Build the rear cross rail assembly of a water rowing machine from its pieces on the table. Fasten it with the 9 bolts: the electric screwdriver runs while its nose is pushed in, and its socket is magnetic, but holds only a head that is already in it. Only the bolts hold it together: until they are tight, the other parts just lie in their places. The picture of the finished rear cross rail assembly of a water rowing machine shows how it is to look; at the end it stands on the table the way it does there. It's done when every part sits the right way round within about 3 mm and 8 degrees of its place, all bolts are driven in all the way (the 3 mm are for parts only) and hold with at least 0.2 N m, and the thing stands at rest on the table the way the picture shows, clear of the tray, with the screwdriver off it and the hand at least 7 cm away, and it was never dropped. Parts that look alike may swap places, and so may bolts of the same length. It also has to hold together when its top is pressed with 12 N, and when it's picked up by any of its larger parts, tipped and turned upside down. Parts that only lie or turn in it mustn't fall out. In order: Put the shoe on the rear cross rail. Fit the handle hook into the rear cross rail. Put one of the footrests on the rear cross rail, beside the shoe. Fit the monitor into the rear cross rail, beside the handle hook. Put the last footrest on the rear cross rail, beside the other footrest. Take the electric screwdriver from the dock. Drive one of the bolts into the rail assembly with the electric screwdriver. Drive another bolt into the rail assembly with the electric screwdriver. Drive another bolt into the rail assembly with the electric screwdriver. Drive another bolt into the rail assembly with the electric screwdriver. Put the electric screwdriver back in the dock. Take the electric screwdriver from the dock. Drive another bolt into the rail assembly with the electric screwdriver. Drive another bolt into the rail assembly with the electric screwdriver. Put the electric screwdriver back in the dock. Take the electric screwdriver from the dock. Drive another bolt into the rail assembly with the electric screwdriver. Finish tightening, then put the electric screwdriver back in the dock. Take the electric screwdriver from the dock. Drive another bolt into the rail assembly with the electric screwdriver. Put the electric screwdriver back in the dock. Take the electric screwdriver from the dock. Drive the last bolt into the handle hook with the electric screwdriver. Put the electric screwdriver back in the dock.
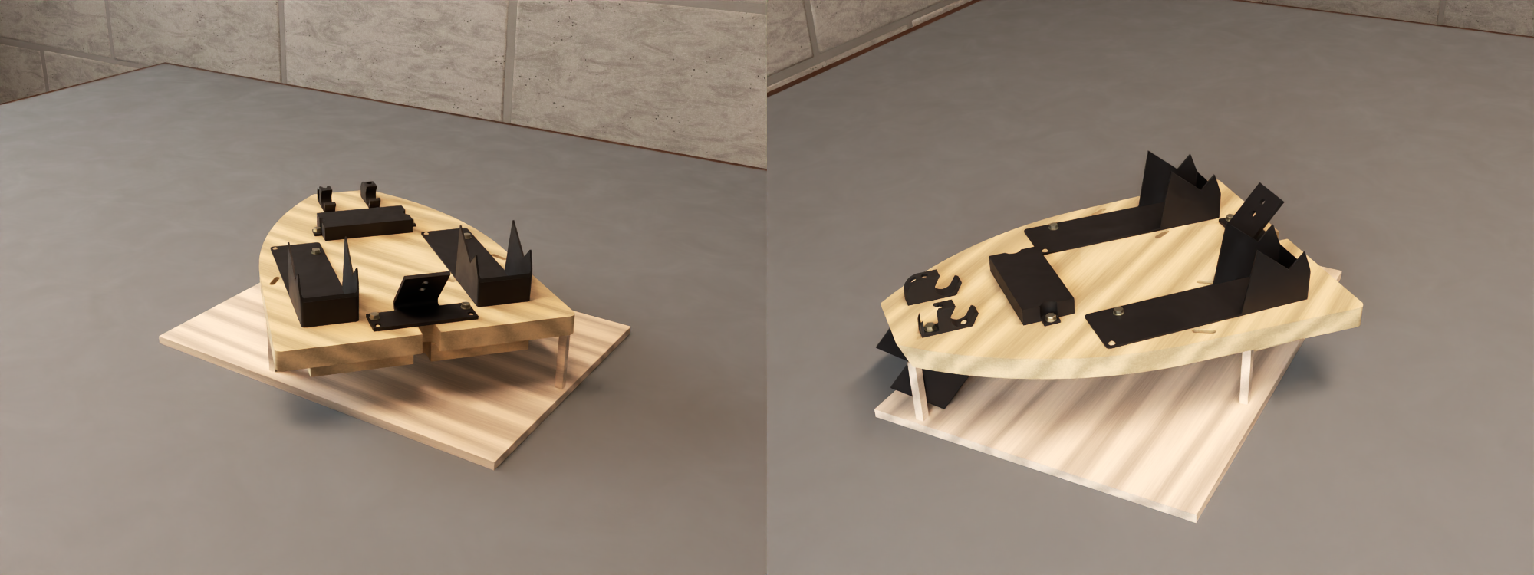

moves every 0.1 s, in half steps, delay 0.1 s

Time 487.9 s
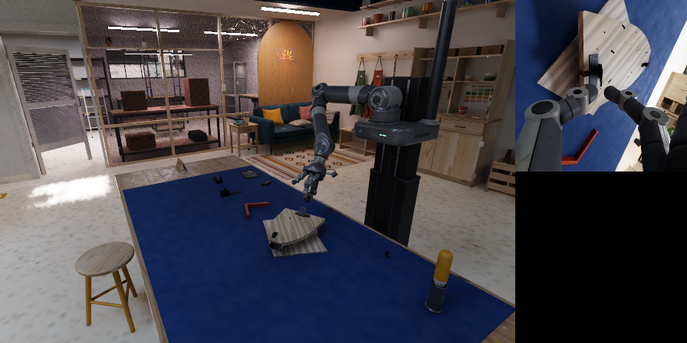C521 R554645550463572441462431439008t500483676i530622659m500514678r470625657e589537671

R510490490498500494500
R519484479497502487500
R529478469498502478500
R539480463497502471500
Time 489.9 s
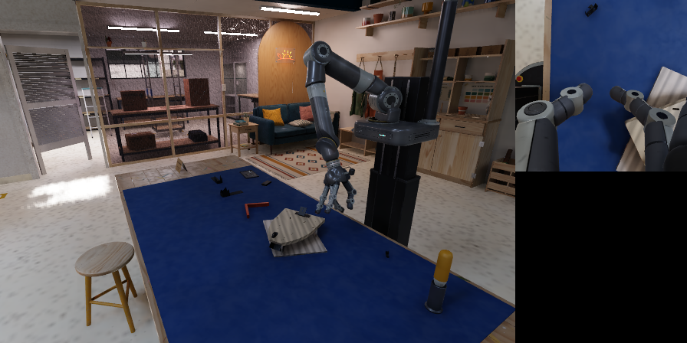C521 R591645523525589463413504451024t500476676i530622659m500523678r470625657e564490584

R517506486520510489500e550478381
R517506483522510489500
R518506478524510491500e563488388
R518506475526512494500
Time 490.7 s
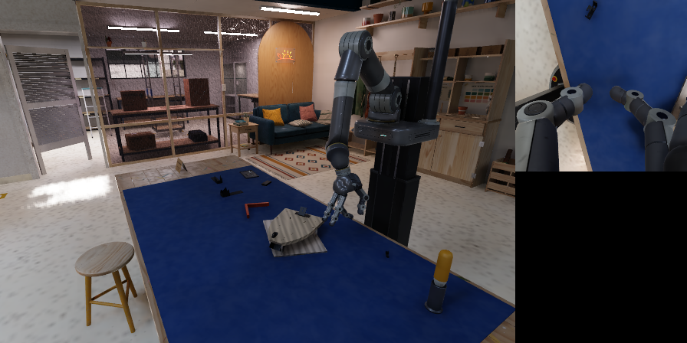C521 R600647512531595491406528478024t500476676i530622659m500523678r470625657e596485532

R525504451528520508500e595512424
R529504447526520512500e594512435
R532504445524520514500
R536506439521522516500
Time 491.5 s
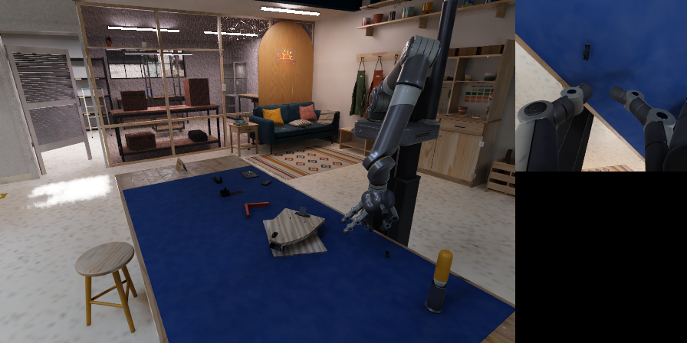C521 R614651488513598515402511518024t500476676i530622659m500523678r470625657e637494508

R544536456504516515500
R530536473503510510500
R515528490502504506500
R506518498500502503500
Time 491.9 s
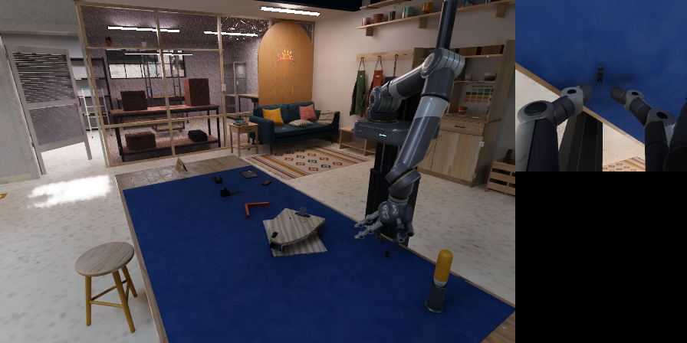C521 R623658480505598519404500528024t500476676i530622659m500523678r470625657e654505503

R502508499
hold
R500500503
hold
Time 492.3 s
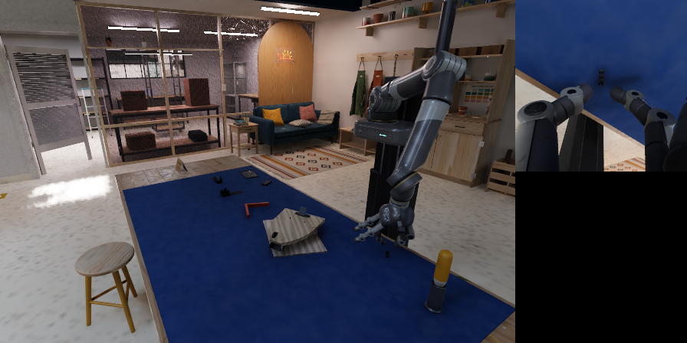C521 R623660480505598519404499528024t500476676i530622659m500523678r470625657e656507502

hold
R500500500
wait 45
R500502500503500497500
R499506498507500496500
R497512497516500494500
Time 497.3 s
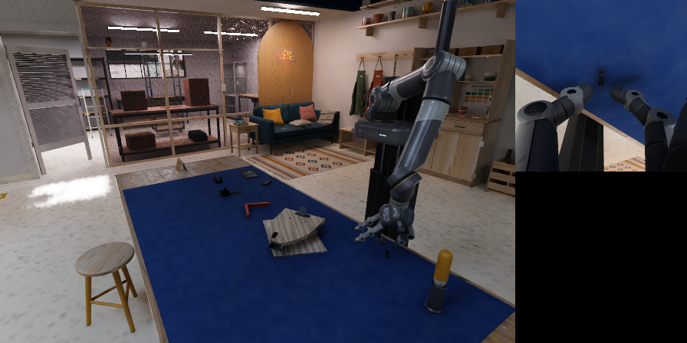C521 R623660480506598520404500528024t500476676i530622659m500523678r470625657e655509501

R498516494525500492500
R496522493532500492500
R496524493534500490500
R496526495532500489500
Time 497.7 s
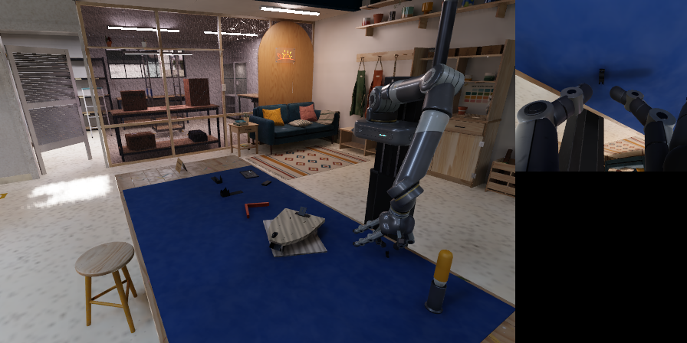C521 R623664479511591539404500528024t500476676i530622659m500523678r470625657e652525497

R496526498529500489500
R499526506522500492500
R503526513513500497500
R506524513506500498500
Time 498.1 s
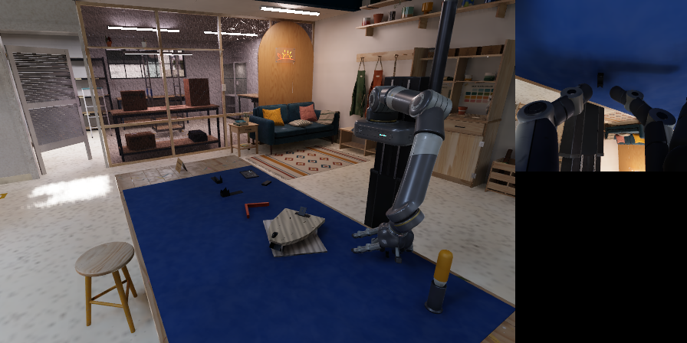C521 R622669480517581556404500528024t500476676i530622659m500523678r470625657e646542496

R503520513
R502512509
R501506504
R501502502
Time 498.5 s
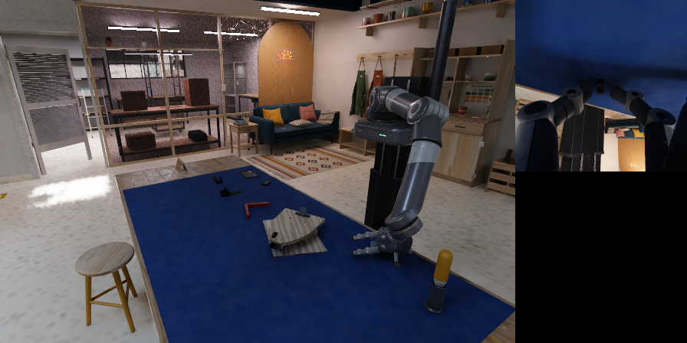C521 R623673482517580558404500528024t500476676i530622659m500523678r470625657e646544497

hold
Rt500499500
hold
hold
hold
hold
hold
hold
hold
hold
hold
hold
Rt500498500
Rt500498501
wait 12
Rt500501500i500503498m500499500
R500500503t500505500m500496500
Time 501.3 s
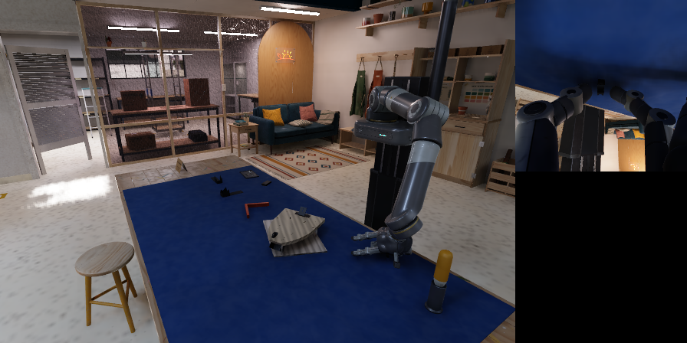C521 R623673482517580558404500528024t500475676i530622659m500523678r470625657e646544496

hold
Rt500505500m500496500
Rt500502500m500499500
Rt500504498i500497503m500494498r500498501
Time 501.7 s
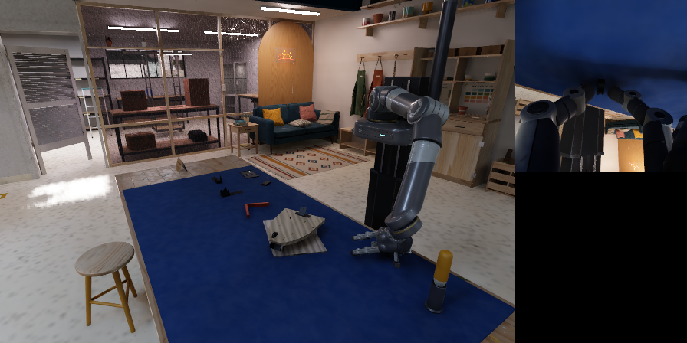C521 R623673482517580558404500528016t500479676i530624657m500519678r470625657e646544496

Rt500507497i500493506m500490496r500494505
Rt500508497i500493506m500489496r500492506
Ri500492506r500492506
R501500502i500492506r500492506
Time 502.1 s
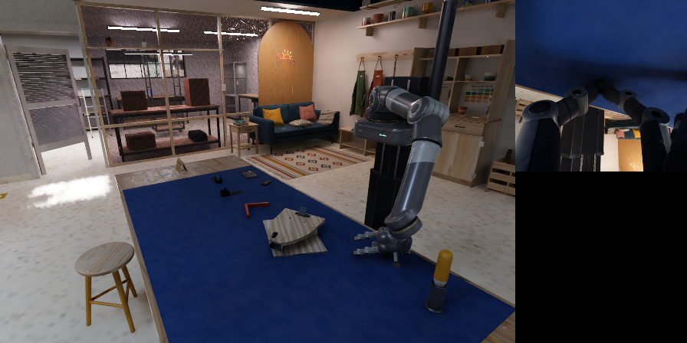C521 R623673482517580558404500528005t500484674i530619662m500512676r470617663e646544496

Ri500492506m500494498r500492505
Ri500492506r500492505
Ri500492506r500492505
Rr500492505
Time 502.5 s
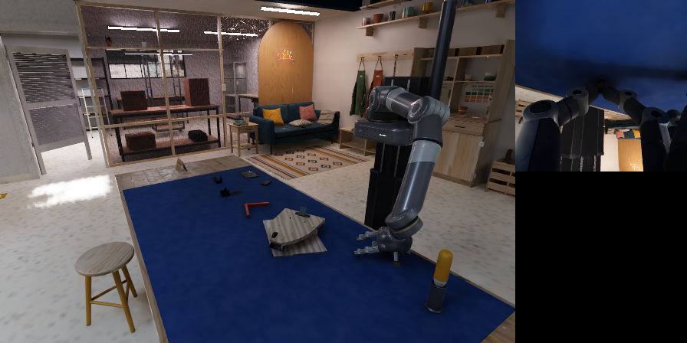C521 R623673483516580558404499528005t500484674i530616664m500512676r470609668e646543496

Ri500492505r500492505
Ri500492505m500493498r500492504
Ri500492505r500492504
Ri500492505r500494503
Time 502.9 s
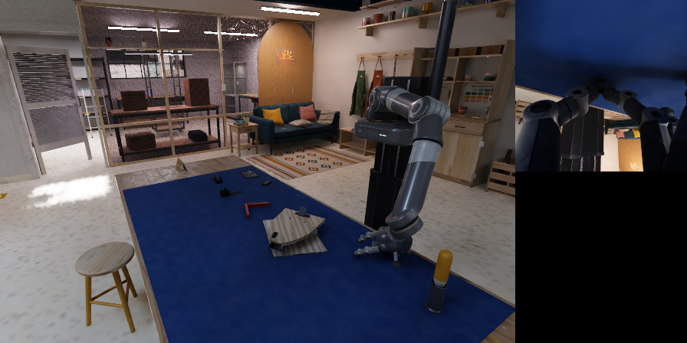C521 R623673483516580558404499528005t500484674i530614665m500512676r470598674e647543496

Rt500505499
Ri500492505
Ri500492505
Rm500492497
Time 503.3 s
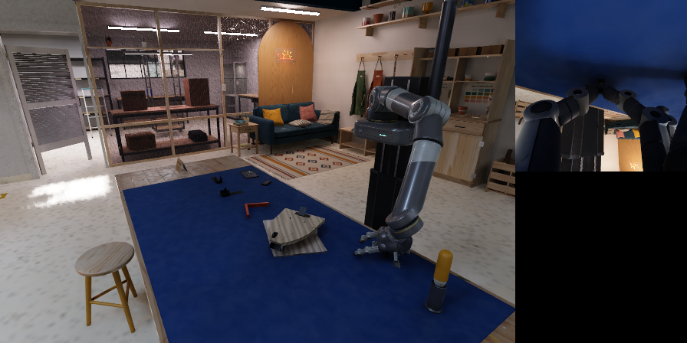C521 R623673483516580558404499528005t500484675i530613666m500512676r470595676e647543496

Rt500505498i500492505
hold
Ri500492505
hold
hold
hold
hold
hold
hold
hold
hold
hold
hold
Ri500492505
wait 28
R503502500t500504499m500493498
R503498500m500495498
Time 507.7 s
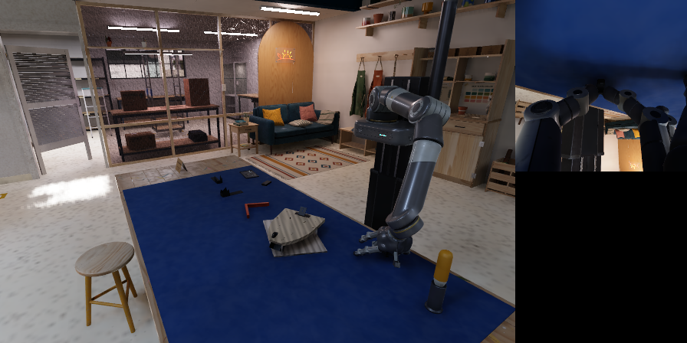C521 R623673483516580558404499528005t500484675i530612666m500512676r470595676e647543496

R503490500t500503499
R502480499i500492505m500496498r500502499
R500472497499502496500t500502499i500492505r500503498
R499466496497508497500i500494503m500496499r500505498
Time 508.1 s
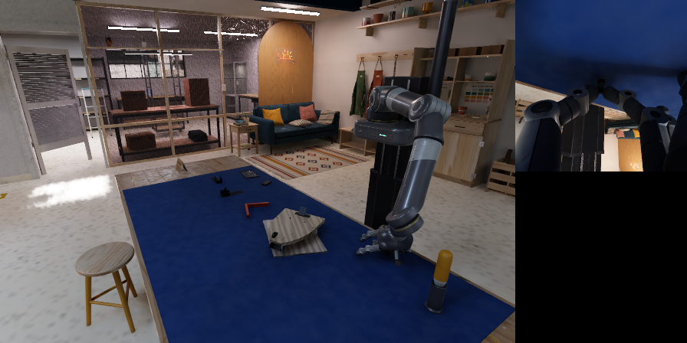C521 R623671482517580558404500528005t500484675i530606671m500513676r470595676e647541496

R501466494495516497500i500497501r500505498
R501470489493524495500i500501500r500505498
R500478484491528495500i500503499r500503498
R499484483489532493500i500503499
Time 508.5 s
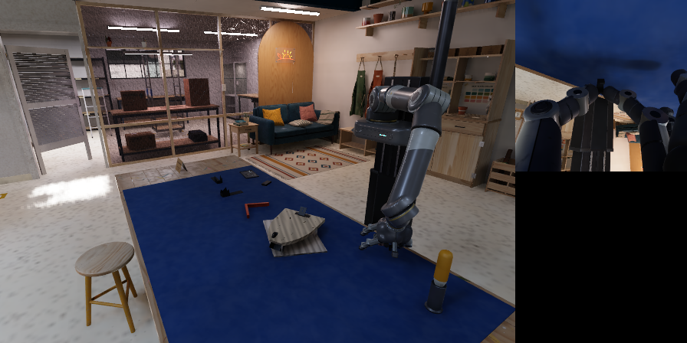C521 R624664481525582552408503539006t500484675i530601673m500513677r470601674e644533497

R499486480489534493500i500501499r500502499
R496488480489534496500i500501499r500502499
R495488478489534496500i500501499r500502499
R491488476491536495500e477480506
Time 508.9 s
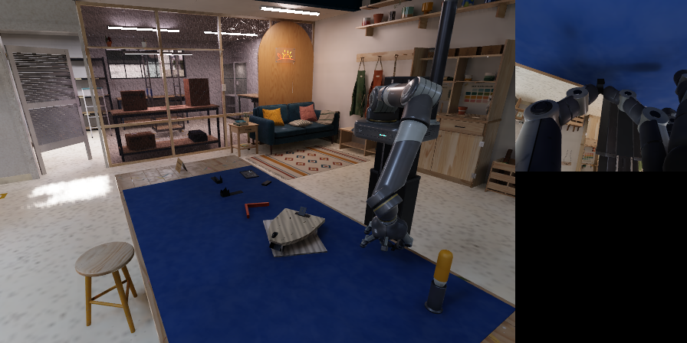C521 R624660475541584535423512563006t500484675i530603672m500513677r470604672e636525498

R487488475491536495500t500502500i500501499
R484490474492534496500
R481488474492534496500
R480486475492536496500t500503499i500501500
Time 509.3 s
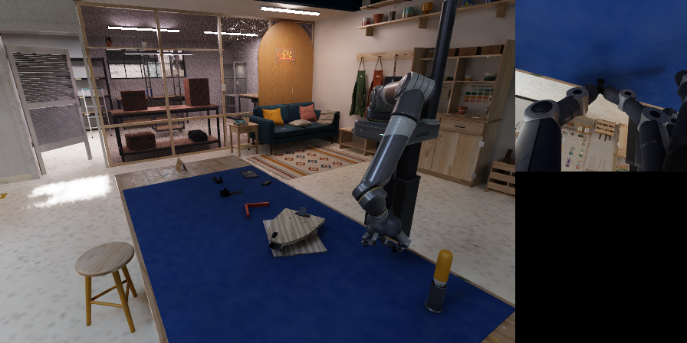C521 R621658469551585517443518580006t500483676i530604671m500512677r470604671e630522499

R475486476492536496500
R472486476493536498500
R470488476493536498500
R470488476495536497500
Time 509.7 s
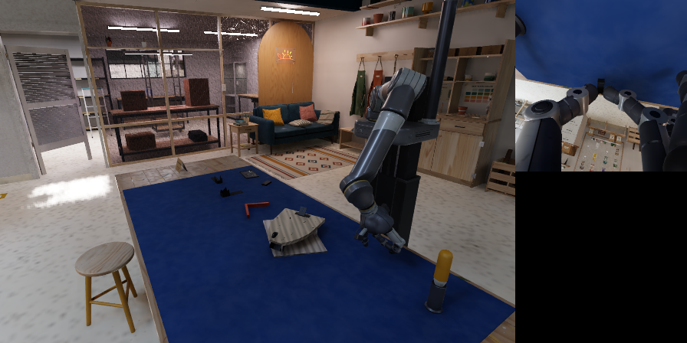C521 R616655463554584500464523590006t500484676i530605671m500512677r470605671e625519501

R468488477495534497500
R464486478493534498500
R459484479495536497500
R456484482496536498500
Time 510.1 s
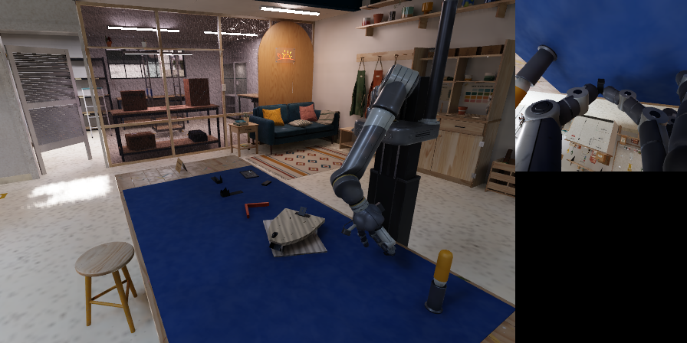C521 R608652457553582479494528596006t500484676i530605671m500512677r470605671e619516504

R454486486497536497500
R454486486497536497500
R453486487497536497500e491490508
R451486491497536497500
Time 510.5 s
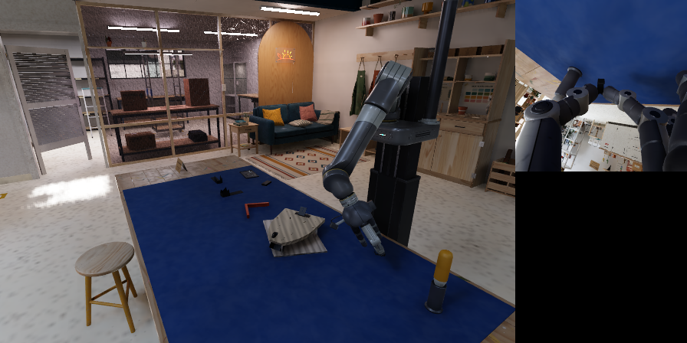C521 R597649453547580463522530593006t500484676i530605671m500512677r470605671e615513506

R450488492497536497500
R448490496497536497500
R446492501497536497500
R446488503498536494500
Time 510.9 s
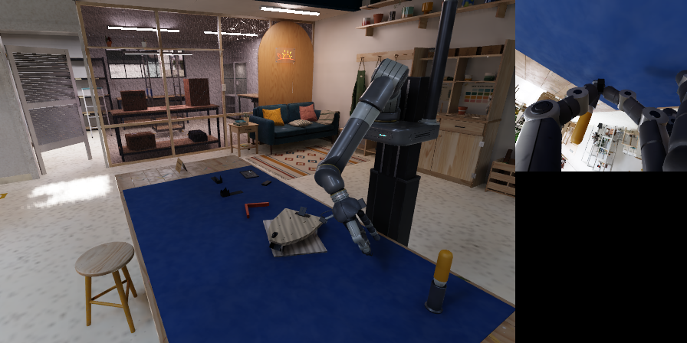C521 R587646451539578452544530584006t500484676i530605671m500512677r470605671e613512507

R445488506499536496500
R442490509499536496500
R444492510501534494500
R443492513501534494500e495498504
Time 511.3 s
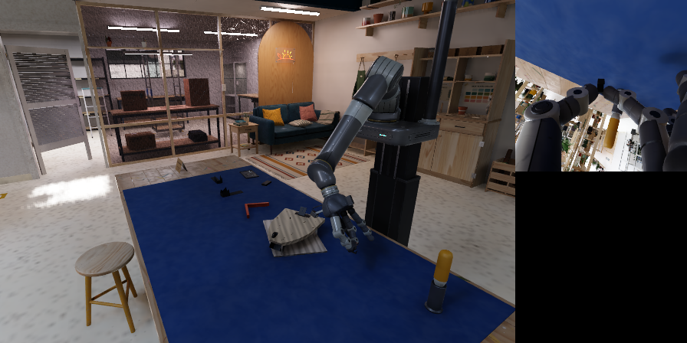C521 R573644452526576441570528566006t500484676i530605671m500512677r470605671e608510510

R446494516501536494500
R447494521501536494500
R445494525499536493500
R444498526499536493500
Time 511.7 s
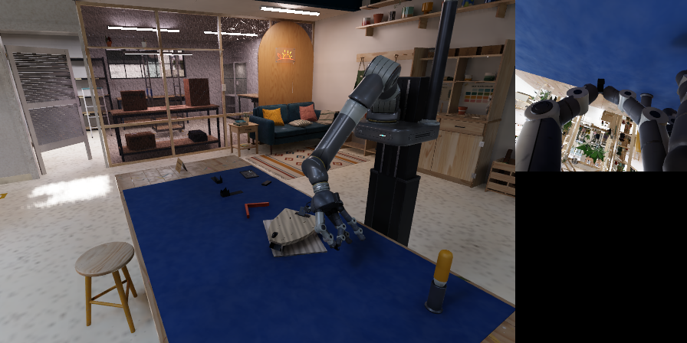C521 R562642455514576436584524548006t500484676i530605671m500512677r470605671e607509511

R445500527501534494500
R447498531502534493500
R450498534501536492500
R452500537501536492500
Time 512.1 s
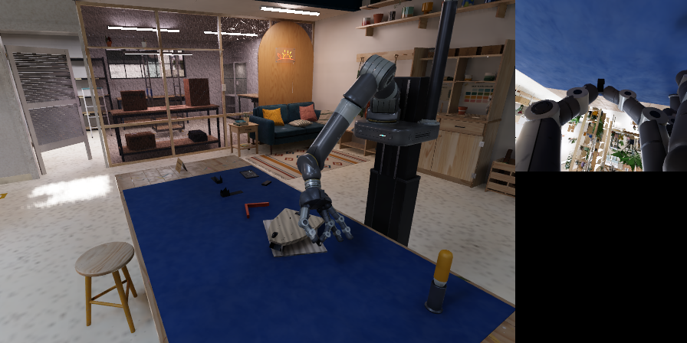C521 R549642461501576435595519523006t500484676i530605671m500512677r470605671e604509513

R454502538501534492500e496500501
R457502538501534492500
R459504542501534492500
R459506544502534490500
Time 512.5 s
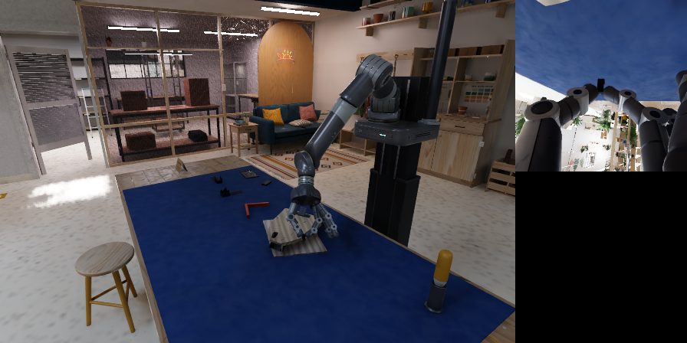C521 R537643471488576437599510493006t500484676i530605671m500512677r470605671e601508514

R460508546502534490500
R463512549502534490500
R468518550501534489500
R473522549500534490500
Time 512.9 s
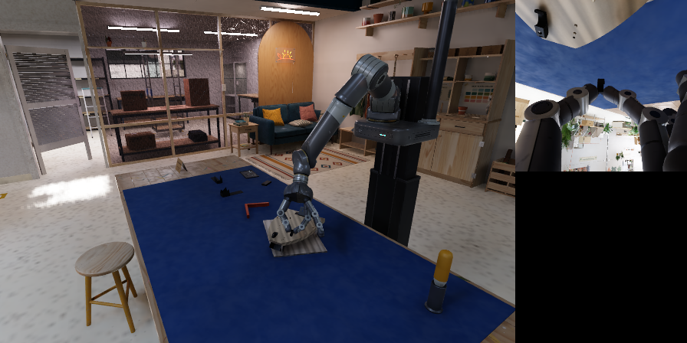C521 R528645482478579442595503468006t500484676i530605671m500512677r470605671e597509516

R476526543501528492500e492518499
R484530531502520493500
R490532519502512496500
R495528509500506500500
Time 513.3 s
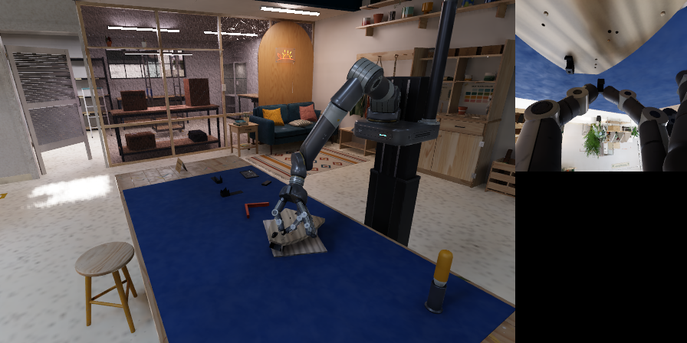C521 R524650490473580447587497451006t500484676i530605671m500512677r470605671e595512517

R500522503
R502512499
hold
hold
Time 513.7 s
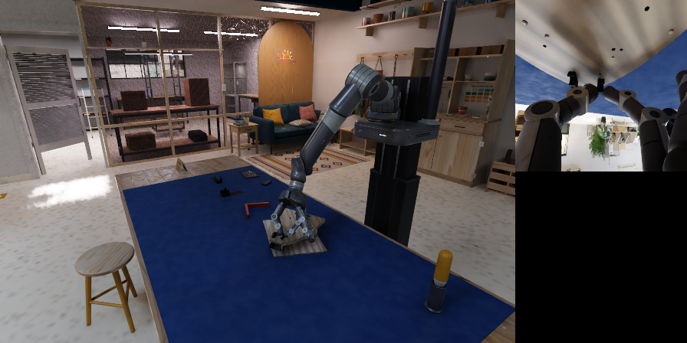C521 R523655491472580448586497449006t500484676i530605671m500512677r470605671e594516516

R500500500
hold
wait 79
R500502500501500502500
R500506503
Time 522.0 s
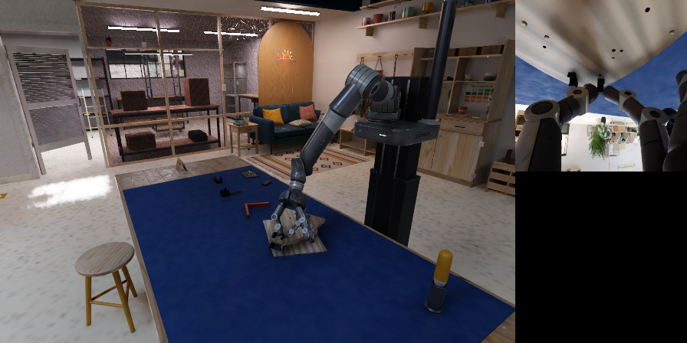C521 R523655491472580448586497449006t500484676i530605671m500512677r470605671e594516516

R500506503500502503500
R498506501
R500506500
R500504500
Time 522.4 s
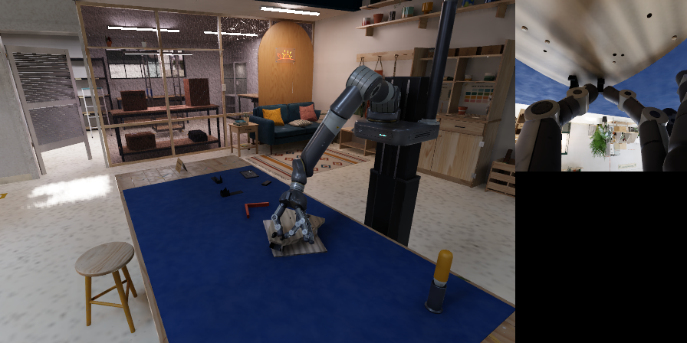C521 R523657491470580448585498448006t500484676i530605671m500512677r470605671e595518515

R501502502t500503499
R501502502
hold
hold
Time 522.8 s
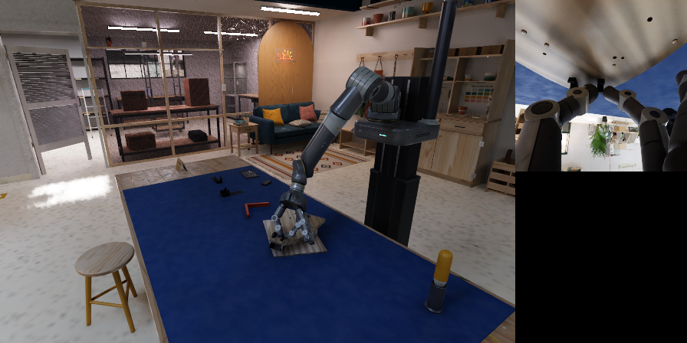C521 R523657491470580448585499448006t500484675i530605671m500512677r470605671e595518515

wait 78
Rt500502499m500498499
Rt500501500m500499500
Rt500499500m500501500
Rt500497500m500502500
hold
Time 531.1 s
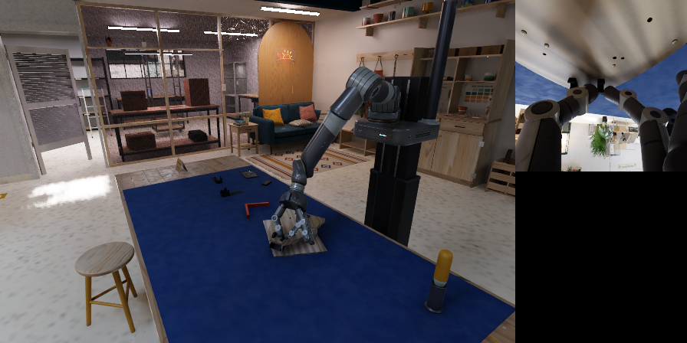C521 R523657491470580448585499448007t500483676i530605671m500514677r470605671e595518515

hold
hold
R501498502
R502492506
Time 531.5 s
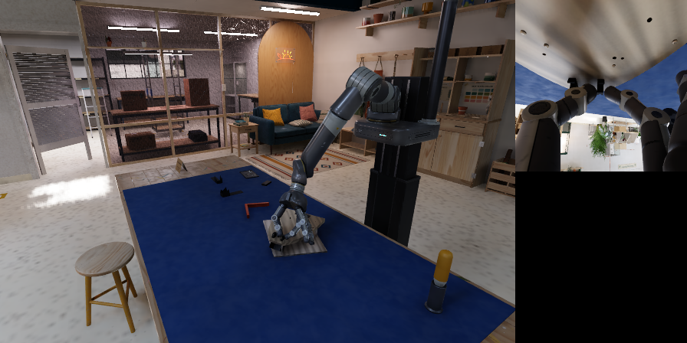C521 R523657491470580448585499448010t500481675i530605671m500515677r470605671e595518515

R506482511i500505497m500501500r500506497
R511472517i500512492m500502501r500513492
R513462523i500515489r500515490
R513460525i500513490m500502501
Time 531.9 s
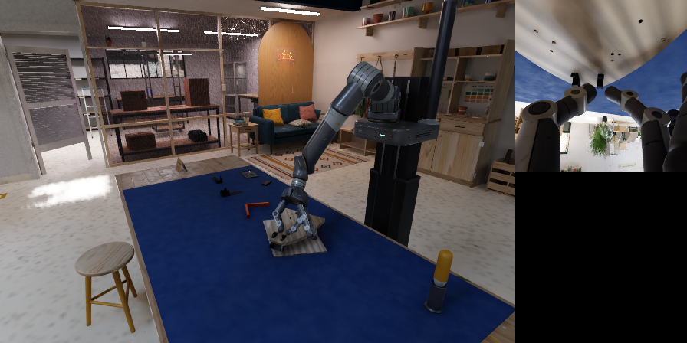C521 R525653494470580448585499448012t500481675i530612667m500516677r470614666e595514516

R512468521i500509493r500506495e509470505
R509480514i500505496r500505496
R504492505r500505496
Ri500500499r500504496
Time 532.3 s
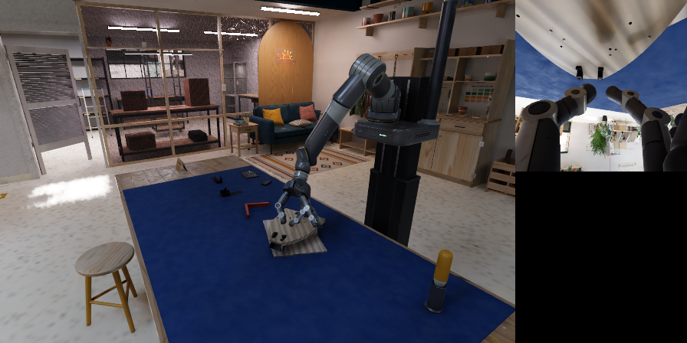C521 R527647498470580448585499448013t500481675i530624658m500517678r470621660e597508517

Ri500502498
R500500500i500504496r500503497
Ri500503497
Ri500505496
hold
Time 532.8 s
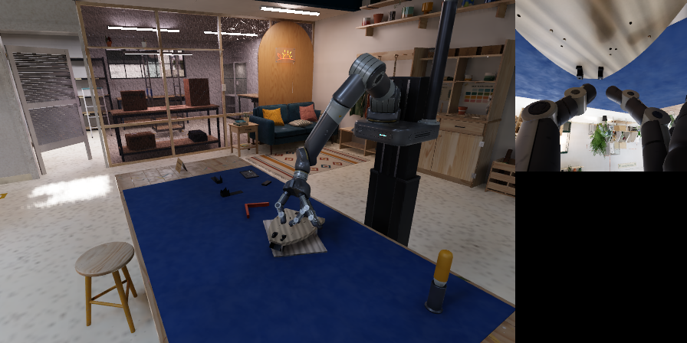C521 R527647498470580448585499448013t500481675i530621660m500517678r470622659e597507517

Ri500504496
Ri500501499
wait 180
R500498500
hold
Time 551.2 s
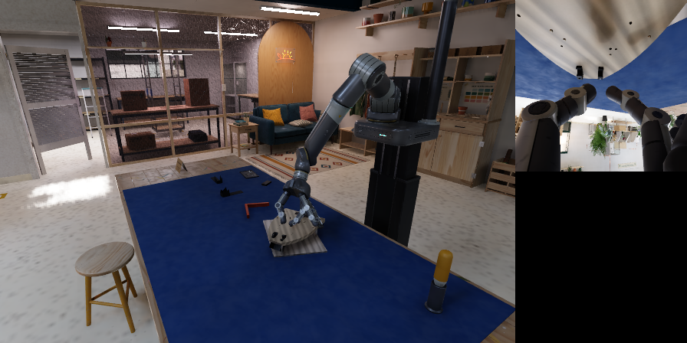C521 R527647498470580448585499448013t500481675i530625657m500517678r470622659e597507517

hold
Re508502506
Re512504508
R500498500
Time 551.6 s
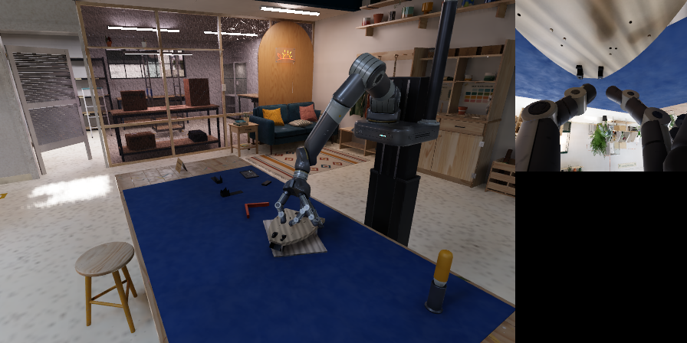C521 R527647498470580448585499448013t500481675i530625657m500517678r470622659e598508518

Re510500512
Re513504515
Re515506519
Re515504519
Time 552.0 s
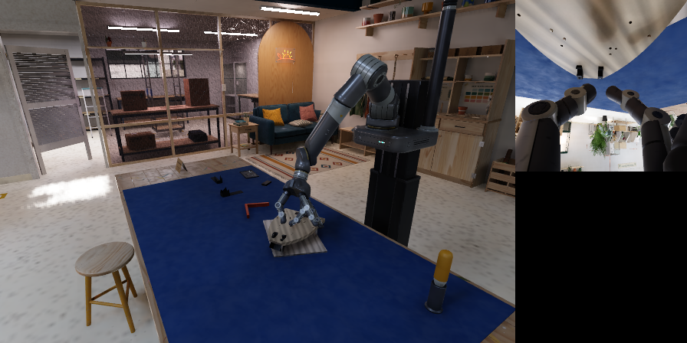C521 R527646498470580448585499448013t500481675i530625657m500517678r470622659e600508519

Re515506519
Re515506519
Re514506517
Re512506518
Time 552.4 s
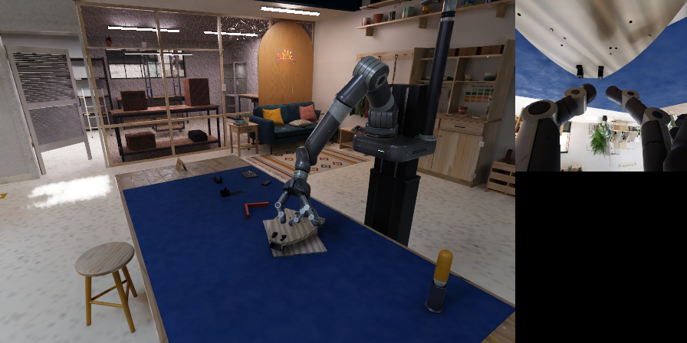C521 R527646498470580448585499448013t500481675i530625657m500517678r470622659e603510524

hold
Re509506511
R500502500e510508512
R501504502
